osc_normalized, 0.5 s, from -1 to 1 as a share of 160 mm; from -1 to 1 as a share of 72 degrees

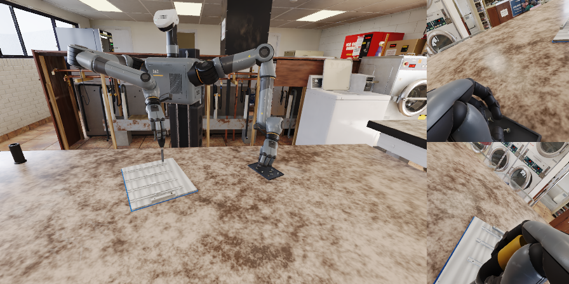R 388 83 926, 1 3 -100, 82 57 3, 27, tips 17 27 123, 26 70 125, 6 70 124, -14 42 56. L 288 538 782, 7 -28 -96, -98 -17 -2, 1, tips 17 -34 107, 25 -59 109, 6 -44 75, -13 -40 66. Base. Camera 1150 526 1245, -90 -23 -38, -26 97 2

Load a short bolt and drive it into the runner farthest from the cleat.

[0.005, 0.015, -0.043, 0.002, -0.002, 0.000, 0.77, 0.000, 0.000, 0.000, 0.000, -0.002, 0.000, 0.000, 0.000, 0.000, 0.000, 0.000, 0.000, 0.000, 0.000, 0.000, 0.000, 0.000, 0.000, 0.97, 0.000, 0.000, 0.000, 0.000, 0.000, 0.000, 0.000, 0.000, 0.000, 0.000, 0.000, 0.000, 0.000, 0.000, 0.000]
